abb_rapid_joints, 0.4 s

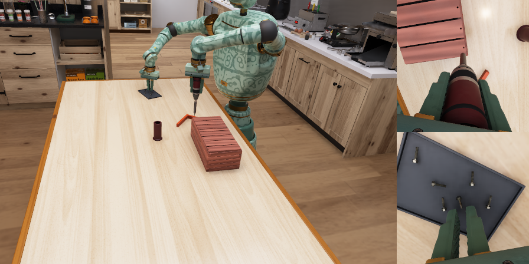R joints 63 68 -84 97 -129 78 -27, 423 -404 789, 1 0 -100, 60 -80 0, 10. L joints 125 32 -125 97 -91 82 75, 505 184 1016, 0 0 -100, 71 -71 0, 34. Torso joints 323. Base. Camera 1341 1231 1575, -55 -66 -51, -79 60 7
T_ROB_R: MoveAbsJ [62.8,67.7,-83.9,97.4,-129.3,77.6,-26.5], vmax, fine, tool0;
T_ROB_R: g_MoveTo 10.2;
T_ROB_L: MoveAbsJ [125.1,32.1,-125.2,96.8,-91.3,82.4,74.6], vmax, fine, tool0;
T_ROB_L: g_MoveTo 33.5;
Set_torso [323.4];
Set_base [0.0,0.0,0.0];

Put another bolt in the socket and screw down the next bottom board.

T_ROB_R: MoveAbsJ [63.1,65.7,-86.2,94.9,-128.7,75.2,-25.1], vmax, fine, tool0;
T_ROB_L: MoveAbsJ [124.2,32.4,-125.6,95.3,-91.5,82.1,73.2], vmax, fine, tool0;
T_ROB_L: g_MoveTo 0.0;
Set_torso [325.5];
Set_base [0.0,-0.1,0.0];
